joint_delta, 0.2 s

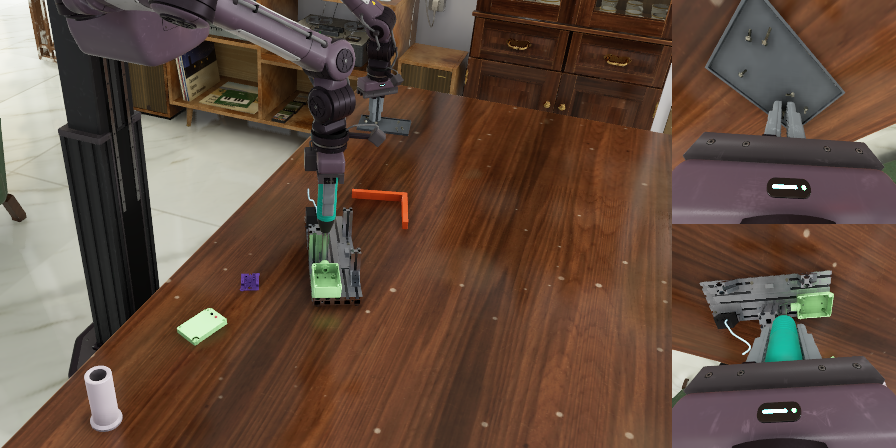R joints 103 25 -127 92 -59 11 -50, 504 -138 169, 0 -1 -100, 44 -90 1, 36. L joints 69 70 -119 59 -44 16 -135, 370 613 16, 0 1 -100, -67 -74 0, 7. Torso joints 800. Base. Camera 901 -1229 873, -27 79 -54, 93 35 4

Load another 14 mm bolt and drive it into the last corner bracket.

R495501499498505497504490 L500499500499499500500501 B500500500
